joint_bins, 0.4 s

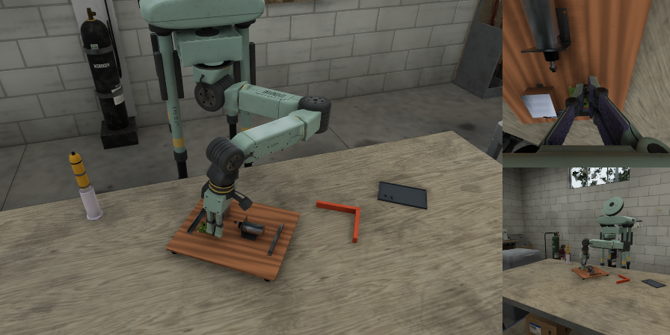R joints -47 91 84 112 81 89 -116, 662 -104 55, -7 -14 -99, 77 -64 4, 6. Torso joints 600. Base. Camera 1392 -207 779, -78 22 -58, 28 96 -1

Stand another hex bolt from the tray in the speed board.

128 127 129 128 129 127 128 0 128 128 128 128
